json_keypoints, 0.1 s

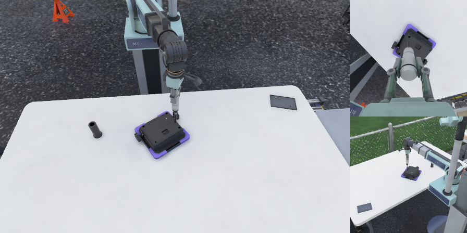R 644 125 286, 2 0 -100, 91 -42 2, 33. Base. Camera 1258 71 949, -61 5 -79, 9 100 0
{"arm": {"points": [641.9, 125.1, 406.3, 620.0, 136.2, 285.8, 668.4, 113.7, 286.8]}, "base": [0.0, 0.0, 0.000]}

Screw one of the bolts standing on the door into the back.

{"arm": {"points": [612.8, 94.3, 419.7, 594.2, 100.6, 299.3, 636.0, 88.4, 300.1]}}
